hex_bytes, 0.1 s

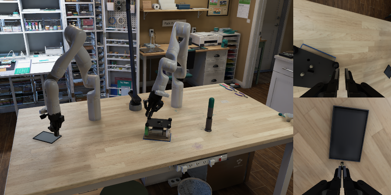R -541 831 1386, -2 100 1, 25 0 97, 3. L 25 702 1410, -33 93 -14, -87 -36 -33, 13. Camera 891, 0 39 92, 100 -1 0

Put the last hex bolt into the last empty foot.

7778127ED7FE8086C1FFF87E85985273D7FD7FFD87
